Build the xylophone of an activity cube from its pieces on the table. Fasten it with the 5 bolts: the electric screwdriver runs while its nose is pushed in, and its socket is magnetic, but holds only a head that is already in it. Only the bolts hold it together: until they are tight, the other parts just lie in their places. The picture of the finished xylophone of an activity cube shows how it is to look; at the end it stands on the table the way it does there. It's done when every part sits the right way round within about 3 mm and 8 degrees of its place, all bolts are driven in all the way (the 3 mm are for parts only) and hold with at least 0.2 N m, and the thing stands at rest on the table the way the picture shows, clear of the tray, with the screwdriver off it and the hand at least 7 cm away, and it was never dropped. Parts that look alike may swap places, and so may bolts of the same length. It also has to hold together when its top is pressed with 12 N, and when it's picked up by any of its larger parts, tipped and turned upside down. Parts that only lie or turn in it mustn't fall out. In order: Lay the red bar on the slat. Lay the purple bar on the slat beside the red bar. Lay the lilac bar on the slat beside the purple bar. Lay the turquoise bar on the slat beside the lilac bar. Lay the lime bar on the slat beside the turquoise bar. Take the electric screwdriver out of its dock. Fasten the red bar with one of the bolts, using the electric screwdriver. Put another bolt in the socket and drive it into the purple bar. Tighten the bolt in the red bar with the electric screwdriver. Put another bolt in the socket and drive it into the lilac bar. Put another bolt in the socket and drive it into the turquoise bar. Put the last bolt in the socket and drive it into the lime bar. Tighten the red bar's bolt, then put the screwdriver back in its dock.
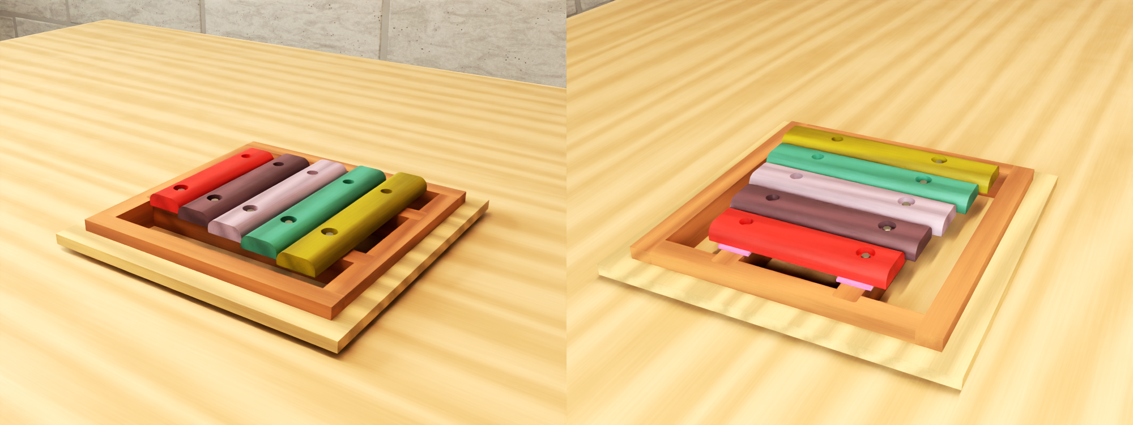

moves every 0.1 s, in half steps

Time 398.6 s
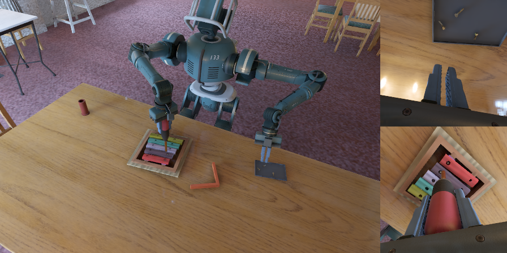C542 R478684450500600500419500441035e448630517 L591717433492589456594492468008e654651500

R499498494500556500500 L412488526486552480500
R499500494500558500500 L411494527484554477500
R498500492500558500500 L410496525484554477500
R496500493500558500500 L407496524483554475500e456526439
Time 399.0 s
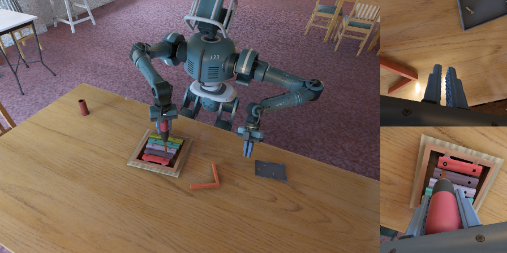C542 R478685449500600500401500485035e450629517 L570716439488585449568470433008e648656490

R496500493500556500500e507496496 L410494525483552475500
R499500494500556500500 L411494524482550473500e441528436
R499502494500556500500 L411498524481550471500
R496496493500558500500 L411494522481550471500e424520433
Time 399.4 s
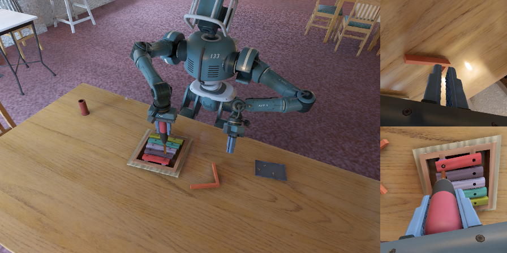C542 R478685447500600500403500526035e451628516 L552715444484581443532450420008e635662476

R497502495500556500500 L413500528481550471500
R499500494500556500500 L411494524480548470500
R499498494500552500500 L412494521480546470500
R499502494500538500500 L410496521479546468500
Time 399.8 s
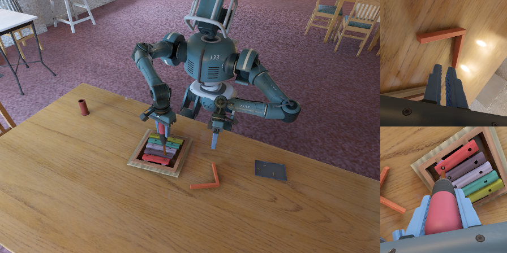C542 R478686446500600501419500559035e453629515 L535714448481577439495437423008e616667464

R497506495500520500500 L412498521479546466500
R499510498500508500500 L412494526479544466500e390494468
R500512500 L411494529478544464500
R500508500 L411494527476542465500
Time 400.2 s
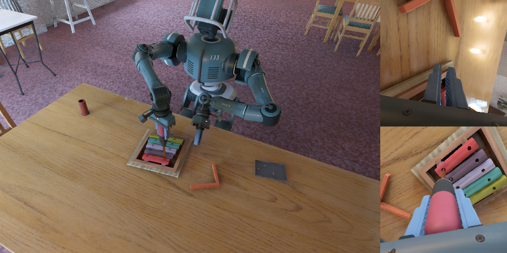C542 R478688446500600501425500566035e453630515 L514713454479571432450433446008e593667457

R500502500500500500500 L410496525475542463500
L410494525477540462500
R499498503 L412494526477540462500
L411496524476540461500e396468516
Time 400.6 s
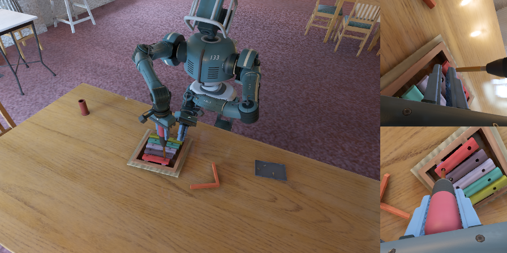C542 R478689446500600501425500566035e453630515 L495712458477564427420444477008e569663457

R500498500 L414498521476536461500
L414500516476534461500
L418504510477534462500
L425508502479530466500
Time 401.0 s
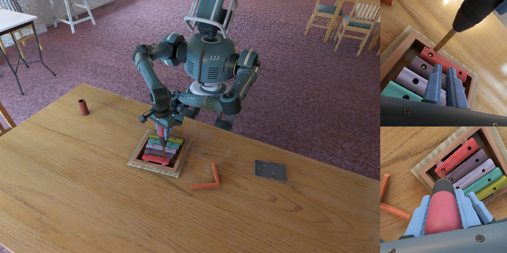C542 R478689446500600501425500566035e453631515 L477712461475558422405469507008e549658463

L430512495479526468500
L438518488483522470500
L446522482486520476500
L451528473487516479500
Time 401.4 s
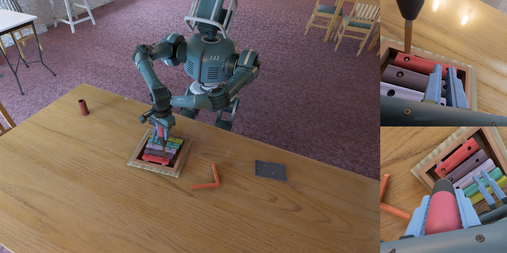C542 R478689446500600501425500566035e453631515 L464715457474553419403491524008e538657469

L458532465489514483500
L468534458493510490500
L476536456497504495500
L484530463499502498500
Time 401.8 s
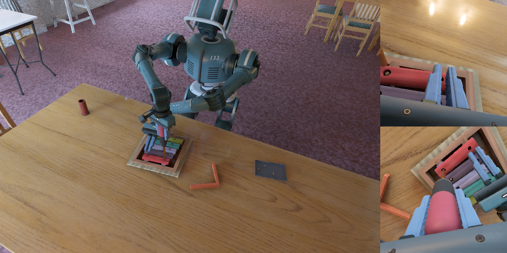C542 R478689446500600501425500566035e453631515 L457722449474551418405500530008e534661473

L492520475
L497510486
hold
hold
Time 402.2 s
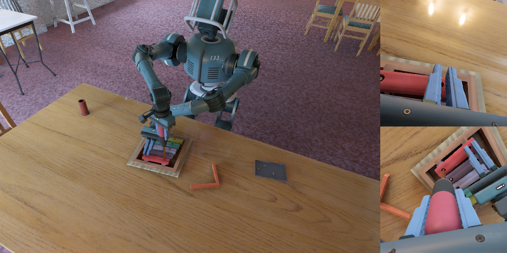C542 R478689446500600501425500566035e453631515 L456724446474550418405499530008e534663473

hold
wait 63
R500498500 L500504500
R500504500 L501510502e494500505
R501512502 L500514504
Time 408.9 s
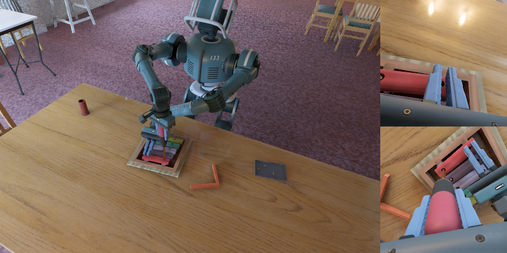C542 R478689446500600501425500566035e453631515 L457725446474551418405499530008e534663473

R501518502 L499512503
R498520501 L499512503
R498514501
R498506501 L501506502
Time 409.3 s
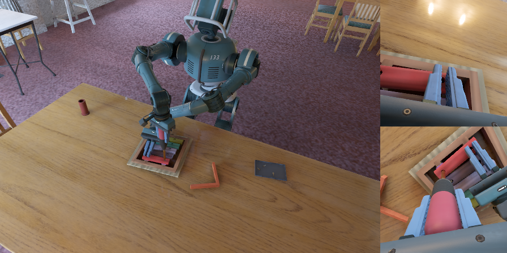C542 R478693446500600501425500566035e452632514 L456727447473550418405499530008e533664474

R500504500 L500506500
R502504499 L500508500
R500504500500494500500
R499502498500486500500
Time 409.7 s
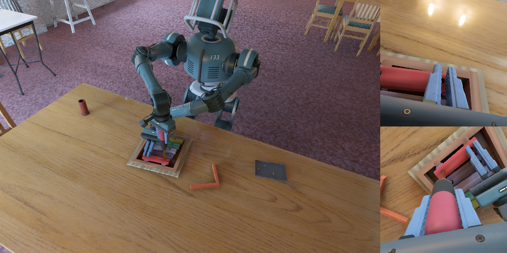C542 R478694446500600501424500565035e452633514 L456727446473550417405499530008e533664474

R500500500500478500500
R500500500501472502500
R500500500500468500500
R500500500500464500500
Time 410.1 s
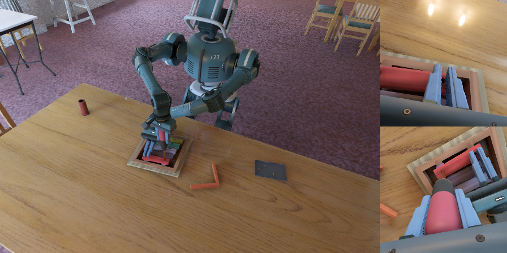C542 R477695446500600501414499552035e452634514 L456727446473550417405499530008e533664474

R499500498500462500500
R499500498500464500500
R499500498500464500500
R499500498500462500500
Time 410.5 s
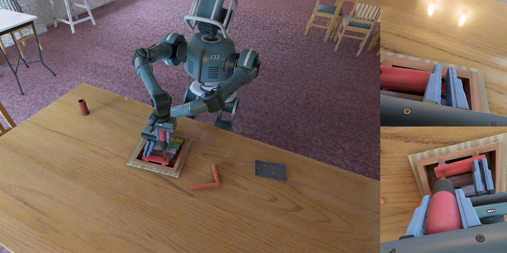C542 R477695446500600501403500523035e452635514 L456727446473550417405499530008e533664474

R498500501500462500500
R498500501500464500500
R498500501500464500500
R500500500501462502500
